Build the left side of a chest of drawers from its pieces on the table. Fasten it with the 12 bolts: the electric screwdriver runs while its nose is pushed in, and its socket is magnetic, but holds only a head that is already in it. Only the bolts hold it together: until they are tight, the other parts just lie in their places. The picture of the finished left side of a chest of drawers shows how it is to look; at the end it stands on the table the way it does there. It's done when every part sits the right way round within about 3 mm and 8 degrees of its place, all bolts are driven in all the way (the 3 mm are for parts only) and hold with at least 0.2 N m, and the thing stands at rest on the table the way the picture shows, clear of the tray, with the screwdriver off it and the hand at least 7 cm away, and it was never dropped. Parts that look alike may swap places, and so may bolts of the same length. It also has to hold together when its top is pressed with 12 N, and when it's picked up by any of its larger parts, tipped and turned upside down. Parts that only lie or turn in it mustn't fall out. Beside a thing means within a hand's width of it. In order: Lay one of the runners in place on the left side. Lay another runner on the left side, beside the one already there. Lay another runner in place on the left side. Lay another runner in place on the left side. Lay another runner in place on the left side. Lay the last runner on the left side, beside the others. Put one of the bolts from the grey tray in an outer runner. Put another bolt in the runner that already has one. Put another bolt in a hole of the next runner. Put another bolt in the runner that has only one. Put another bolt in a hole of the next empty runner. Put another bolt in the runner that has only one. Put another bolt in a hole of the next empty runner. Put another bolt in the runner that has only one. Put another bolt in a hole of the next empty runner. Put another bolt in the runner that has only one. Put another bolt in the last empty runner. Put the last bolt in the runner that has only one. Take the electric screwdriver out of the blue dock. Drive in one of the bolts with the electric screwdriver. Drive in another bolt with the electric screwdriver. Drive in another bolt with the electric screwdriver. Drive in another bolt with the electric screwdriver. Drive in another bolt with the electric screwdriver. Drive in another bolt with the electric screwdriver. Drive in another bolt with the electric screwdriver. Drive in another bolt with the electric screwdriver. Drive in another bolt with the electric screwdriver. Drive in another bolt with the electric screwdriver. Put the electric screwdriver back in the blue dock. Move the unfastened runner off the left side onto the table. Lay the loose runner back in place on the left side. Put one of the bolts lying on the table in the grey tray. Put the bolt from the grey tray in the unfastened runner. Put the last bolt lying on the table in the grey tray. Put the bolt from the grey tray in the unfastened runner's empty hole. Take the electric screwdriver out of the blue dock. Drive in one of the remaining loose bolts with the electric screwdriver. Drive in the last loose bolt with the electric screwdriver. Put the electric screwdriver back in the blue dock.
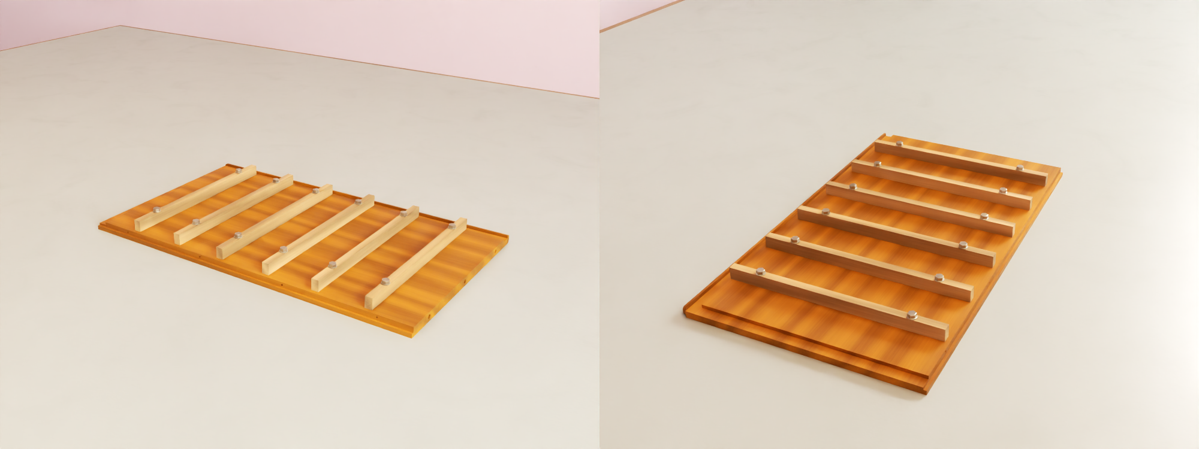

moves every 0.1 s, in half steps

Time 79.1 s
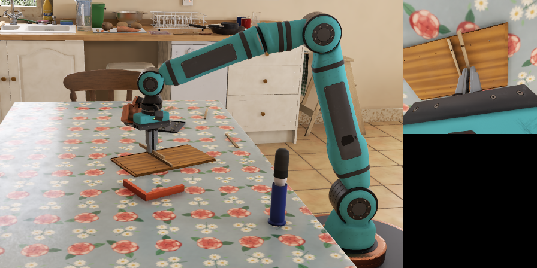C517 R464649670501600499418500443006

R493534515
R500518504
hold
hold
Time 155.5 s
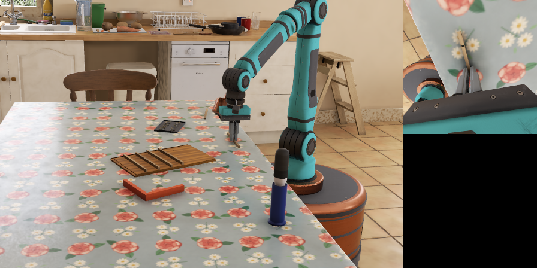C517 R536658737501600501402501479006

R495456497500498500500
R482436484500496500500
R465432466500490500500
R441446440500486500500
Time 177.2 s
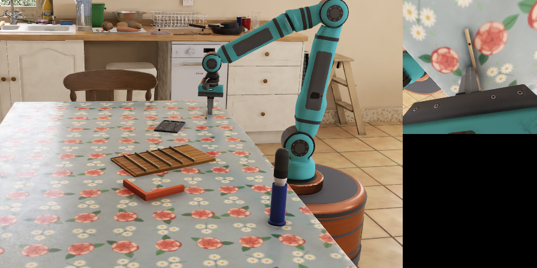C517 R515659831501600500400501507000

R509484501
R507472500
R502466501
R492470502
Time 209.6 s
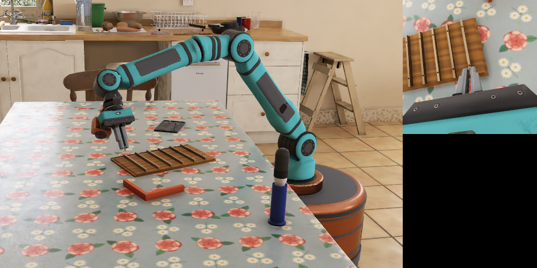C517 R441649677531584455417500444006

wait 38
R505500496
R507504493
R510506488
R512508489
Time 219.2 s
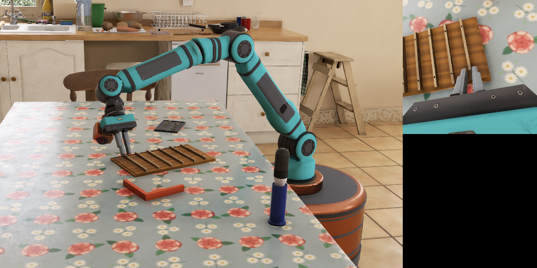C517 R443653675531584455417500444012

hold
hold
hold
hold
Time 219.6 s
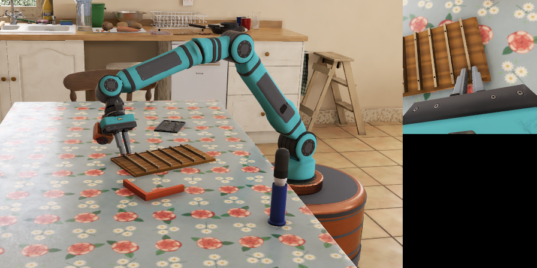C517 R443653675531584455417500444012

hold
hold
hold
hold
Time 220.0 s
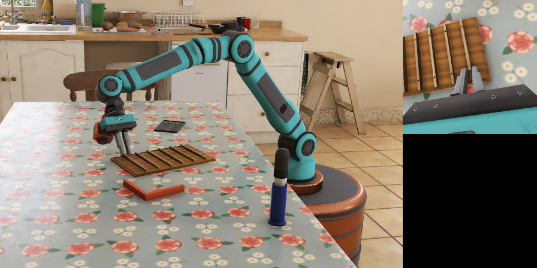C517 R443653675531584455417500444012

hold
hold
hold
R502486501
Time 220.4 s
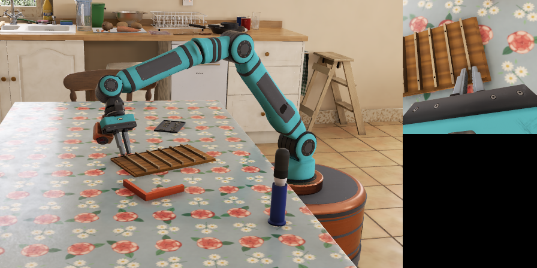C517 R443653675531584455417500444012

R502466504502498501500
R508452524506494506500
R518446557516486513500
R530460593526476522500
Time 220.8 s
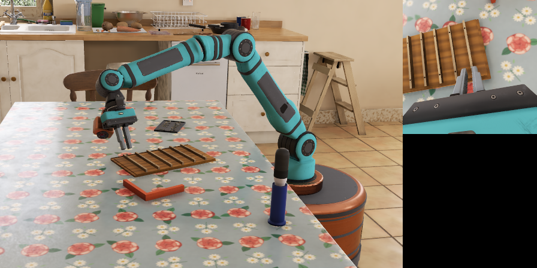C517 R444648678530586458419500442012

R540478623534470529500
R545494641537466535500
R547502649539464539500
R547500652538464541500
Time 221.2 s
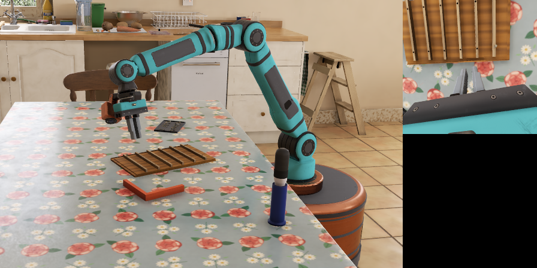C517 R450646697520596479430499429012

R546500651537462543500
R544498650536462544500
R543498647532462547500
R543500644531462548500
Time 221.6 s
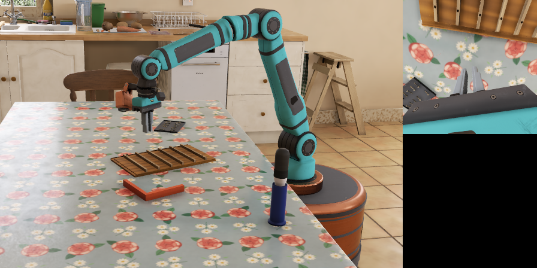C517 R457646718503600497443500418012

R543502644527462551500
R541502643524464551500
R539500642521464552500
R540498638519464552500
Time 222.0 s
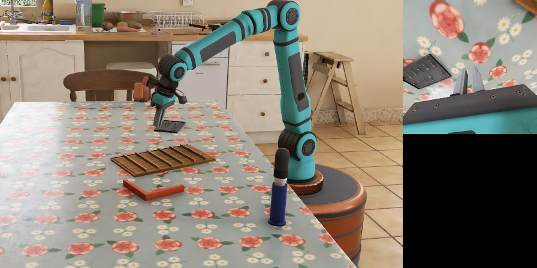C517 R464647743473596510463499407012

R541496636516462553500
R541494629514464552500
R540492619511466550500
R536494599509472541500
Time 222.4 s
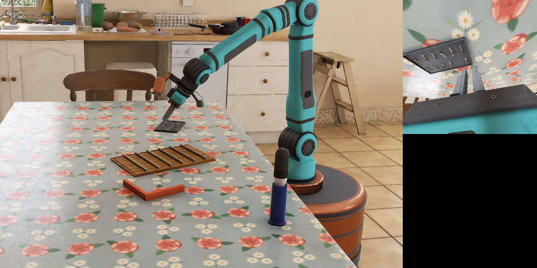C517 R470646763445583510482500402012

R530496579504478534500
R521498552502486523500
R514498530501492513500
hold
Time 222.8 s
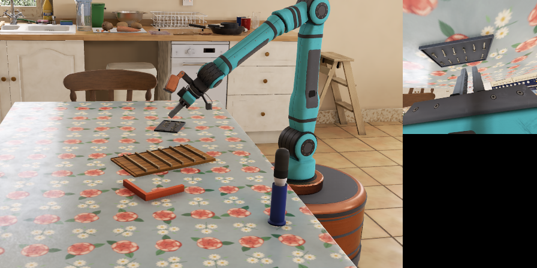C517 R474646774433574505492500400012

hold
hold
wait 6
R503502499
R509514501500502500500
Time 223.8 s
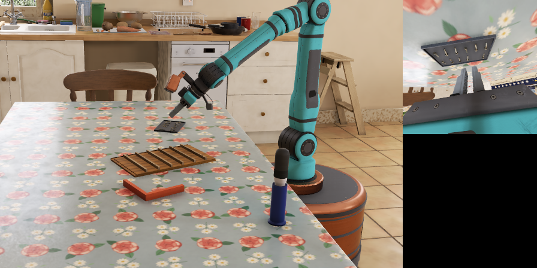C517 R474646774432573505492500400012

R516528501
R522544500500504500500
R522550500500504500500
R516546498500506500500
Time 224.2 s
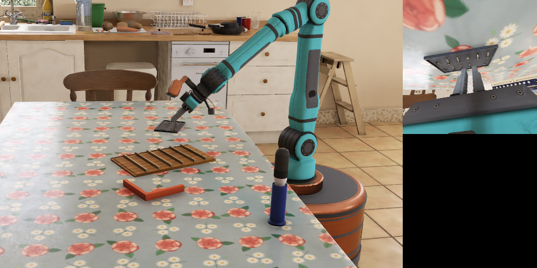C517 R477652774432573507491500400012

R510536499
R506520499
hold
hold
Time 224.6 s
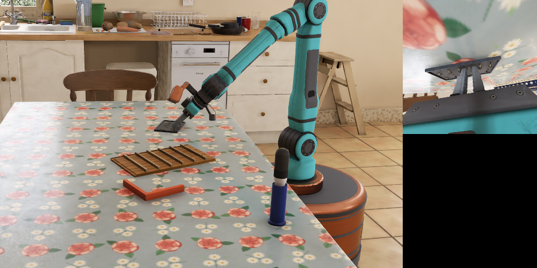C517 R478657774432573508489501401012

hold
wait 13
R502500501500500500497
hold
R502500501500500500497
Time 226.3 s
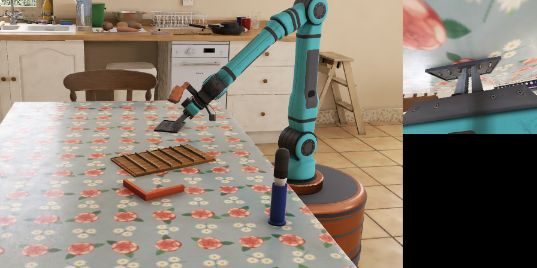C517 R478657774432573508489500401009

hold
hold
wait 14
R502490501499500494500
R503472499499502487500
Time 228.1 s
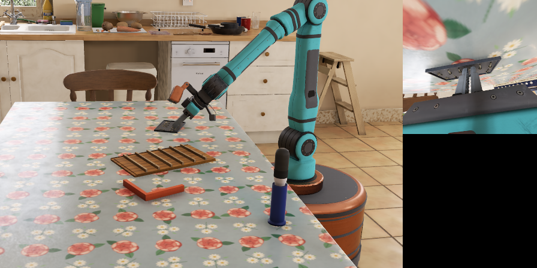C517 R478657774433573508489501401006

R500458481496504476500
R497450453496510466500
R491458418494516458500
R484472388493524455500
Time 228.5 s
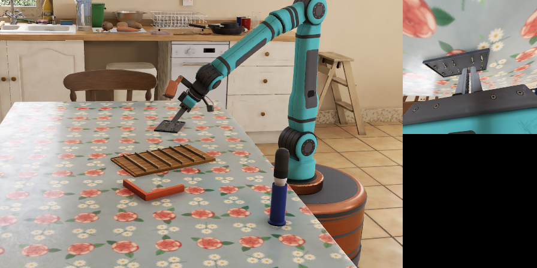C517 R477650769445583509484500401006

R482482369490528456500
R483488360489530457500
R484490359487530458500
R482488358487530458500
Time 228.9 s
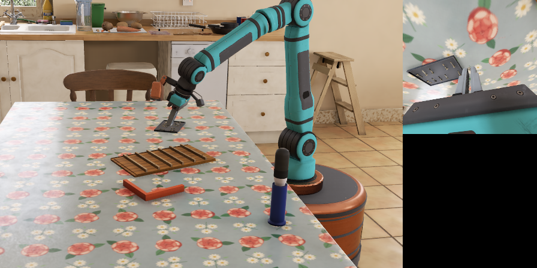C517 R474648748467594511469500405006

R479490358484530459500
R478490357483530460500
R478492357480530461500
R478494357480532461500
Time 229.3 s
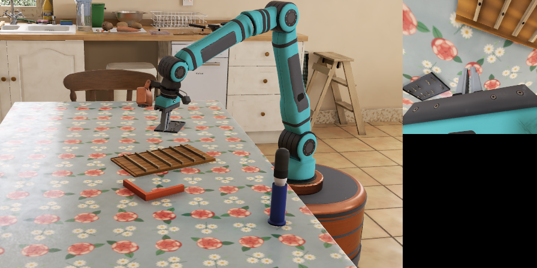C517 R470647725490599505454500411006

R477494359479532463500
R475492358476532463500
R474488355475532465500
R474488352472530465500
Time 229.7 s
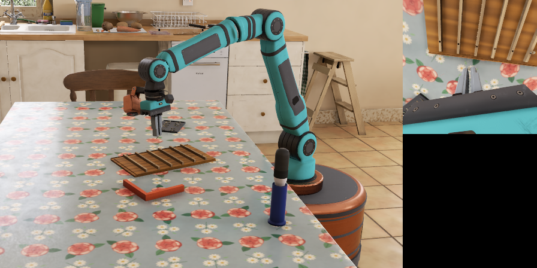C517 R466646703509599493440500420006

R472488351471530467500
R472488351471530467500
R472486351470532469500
R472486351467532469500
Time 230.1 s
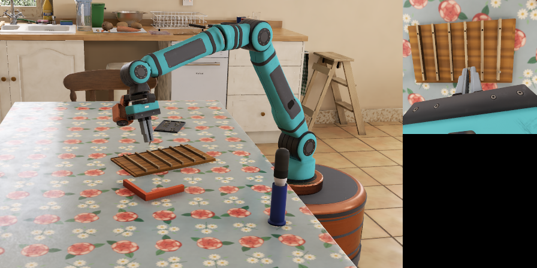C517 R461644682522595478429500429006

R475496358469530475500
R481510374471526479500
R490526401479520484500
R500536433
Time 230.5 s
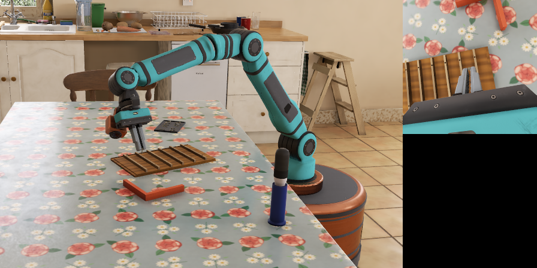C517 R457645658531586458419500442006

R503534462
R504522483
R503510495
hold
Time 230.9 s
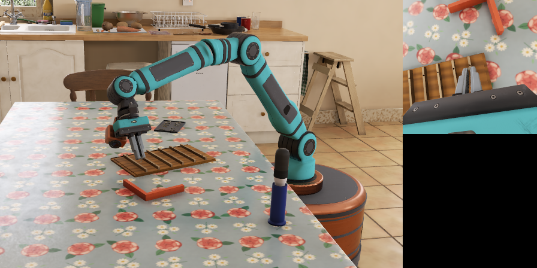C517 R457649654531584456417501444006

hold
hold
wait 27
R505498496
R507500493
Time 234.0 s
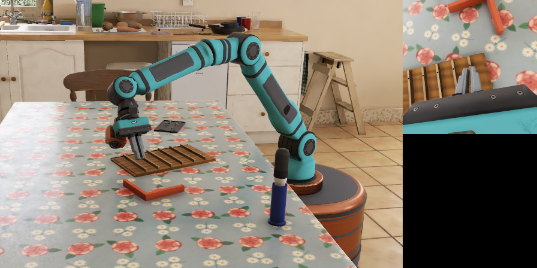C517 R457649653531584455417501444006

R510502488
R510504488
R510506488
R508506491
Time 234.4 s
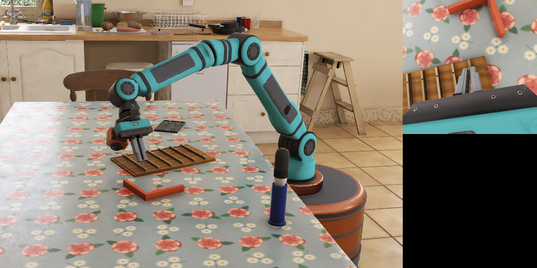C517 R459651651531584455417501444006

R506506494
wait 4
R502496501
hold
R502502501
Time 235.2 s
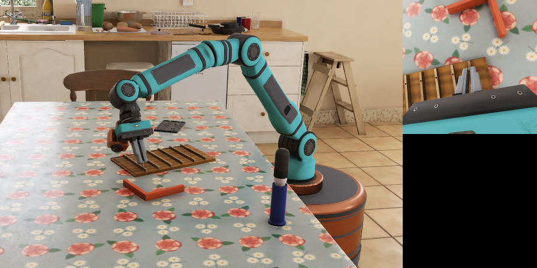C517 R459651651531584455417501444006

R502506501
hold
hold
hold
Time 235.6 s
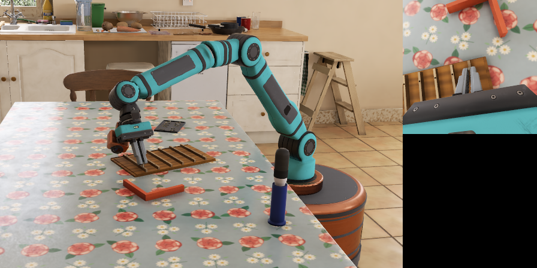C517 R459652651531584455417501444006

hold
hold
hold
R502498501
R501500503
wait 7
R502498501
hold
hold
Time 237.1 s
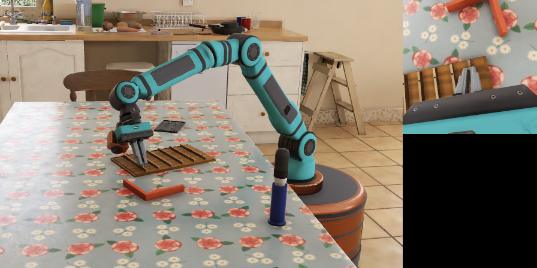C517 R459653651531584455417501444006

R502498501
R502498501500500500506
hold
hold
hold
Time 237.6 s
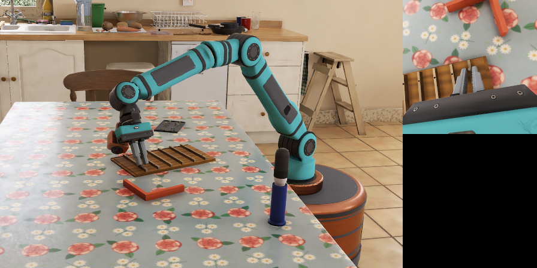C517 R459653651531584455417501444012

hold
hold
hold
hold
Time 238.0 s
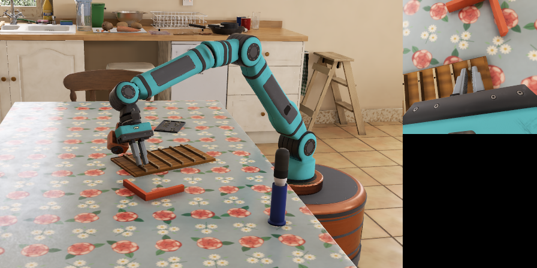C517 R459653651531584455417501444012

hold
hold
hold
hold
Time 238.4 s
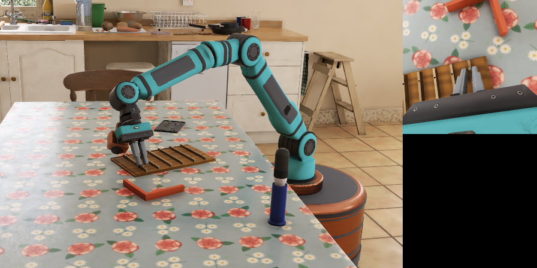C517 R459653651531584455417501444012

hold
hold
hold
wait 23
R502488501
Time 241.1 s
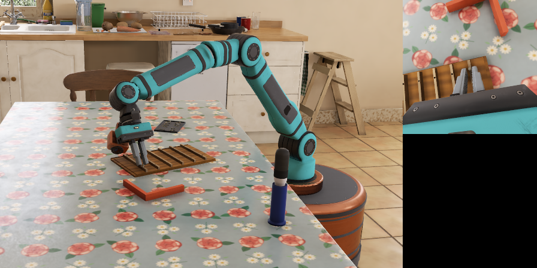C517 R459653651531584455417501444012

R502470504
R504454519503496502500
R509448553510490506500
R514456590518484512500
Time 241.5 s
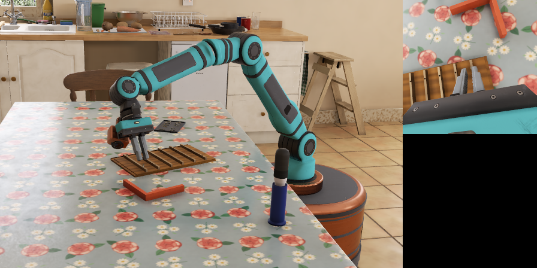C517 R460648653531585457418501443012

R516472622526478519500
R518488642531474522500
R520498651533472523500
R519502655533470526500
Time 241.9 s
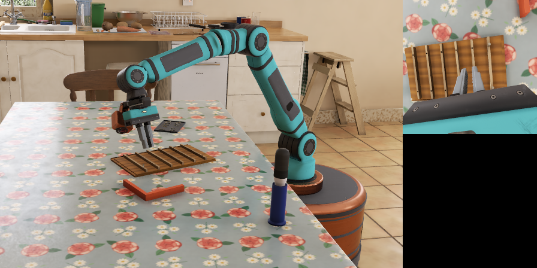C517 R463645673526593473426502433012

R517502658533470526500
R516502660532472528500
R516502660531472529500
R518502657531472529500
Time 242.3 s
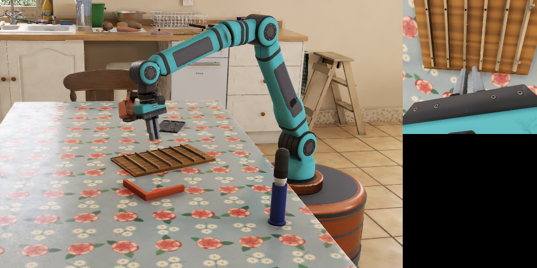C517 R466646697515599493436504423012

R519500655530472531500
R518502652529472533500
R518502652526472533500
R518502652525472535500
